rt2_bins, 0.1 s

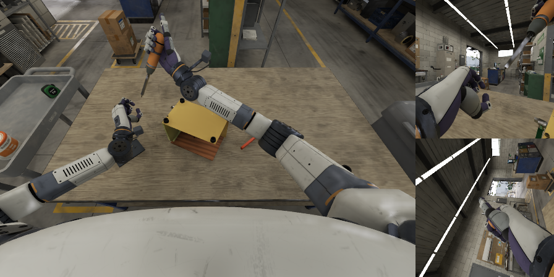R 622 197 516, -9 75 66, 99 13 -2, 0, tips 67 95 79, 21 41 78, 5 36 73, -11 33 70, -29 43 75. L 580 307 244, 86 -22 -45, -49 -58 -65, 5, tips 17 -33 107, 18 -61 107, 6 -44 74, -10 -41 66, -22 -39 60. Base. Head 0 58. Camera 119 0 719, 53 0 -85, 0 -100 0

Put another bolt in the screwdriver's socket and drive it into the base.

0 128 128 128 123 125 127 255 128 128 128 128 128 128 128 128 128 128 128 128 128 128 128 130 128 126 136 132 118 242 128 128 128 128 128 128 128 128 128 128 128 128 128 128 128 128 128 128 128 128
